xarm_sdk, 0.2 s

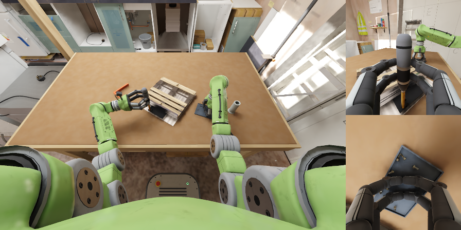R 552 -237 763, 1 -2 -100, -98 -19 0, 0, tips 18 -8 130, 18 6 130, -18 7 131, -18 -7 131. L 550 156 906, 35 -94 -1, -94 -35 -1, 23, tips 18 20 145, 18 -19 145, -18 -19 145, -18 20 146. Base. Head 0 58. Camera 101 0 1437, 53 0 -85, 0 -100 0
right.set_servo_cartesian([552.2, -236.8, 763.2, -179.8, -1.2, -79.0])
right.set_gripper_position(0)
right.move_thumb(18.4, -7.5, 130.1)
right.move_index(18.4, 5.9, 129.9)
right.move_middle(-18.4, 7.1, 130.5)
right.move_ring(-18.4, -6.6, 130.6)
left.set_servo_cartesian([550.0, 156.2, 906.2, -126.5, -89.0, -123.2])
left.set_gripper_position(156)
left.move_thumb(18.2, 20.0, 145.4)
left.move_index(18.4, -19.2, 145.5)
left.move_middle(-18.4, -18.8, 145.4)
left.move_ring(-18.4, 20.4, 145.9)
base.move(0.0, 0.0, 0.0)
head.move(0.0, 57.9)

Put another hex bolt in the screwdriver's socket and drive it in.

right.set_servo_cartesian([552.8, -236.8, 763.1, -179.8, -1.2, -79.0])
right.move_thumb(18.4, -6.6, 129.9)
right.move_index(18.4, 3.4, 129.3)
right.move_middle(-18.4, 4.1, 129.0)
right.move_ring(-18.4, -3.6, 129.1)
left.set_servo_cartesian([550.0, 156.4, 900.4, -137.3, -88.9, -112.5])
left.set_gripper_position(54)
left.move_thumb(18.4, -9.2, 131.2)
left.move_index(18.4, 24.6, 116.6)
left.move_middle(-18.4, 24.1, 119.4)
left.move_ring(-18.4, -23.0, 120.6)
